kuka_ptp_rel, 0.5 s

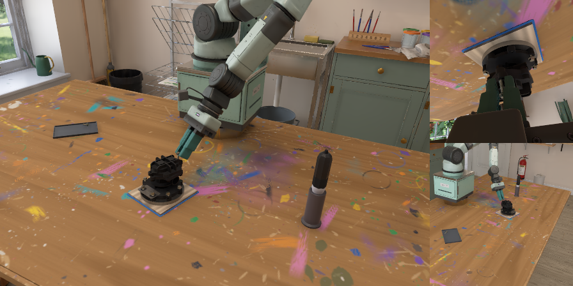R joints -71 60 -43 137 0 -18 -100, 377 62 97, 53 -30 -80, 52 86 2, 11. Camera 1057 463 545, -80 -37 -47, -43 90 3

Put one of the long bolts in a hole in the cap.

PTP_REL {A1 -0.16, A2 0.09, A3 -0.08, A4 -0.49, A5 0.54, A6 1.29, A7 0.47}
GRIP(0.3)
